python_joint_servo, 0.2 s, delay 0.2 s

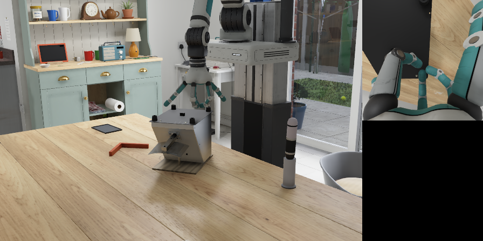R joints -32 31 121 0 27 -40, 434 231 231, 0 0 -100, 32 95 0, 14, tips 0 -15 132, 113 -37 129, 9 12 133, -9 12 132, -112 -36 131. Torso joints 835. Base. Camera 1339 1481 571, -54 -81 -24, -83 56 -2
arm.servo_j([-0.551, 0.542, 2.118, 0.007, 0.477, -0.696])
arm.gripper.move(0.014)
arm.move_thumb(0.000, -0.015, 0.132)
arm.move_index(0.113, -0.037, 0.129)
arm.move_middle(0.009, 0.012, 0.133)
arm.move_ring(-0.009, 0.012, 0.132)
arm.move_little(-0.112, -0.036, 0.131)
torso.move(0.835)
base.move(0.000, 0.000, 0.000)

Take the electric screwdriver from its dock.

arm.servo_j([-0.561, 0.487, 2.233, 0.016, 0.424, -0.792])
arm.move_thumb(0.000, -0.014, 0.132)
arm.move_middle(0.010, 0.011, 0.132)
arm.move_ring(-0.009, 0.012, 0.133)
arm.move_little(-0.112, -0.036, 0.130)
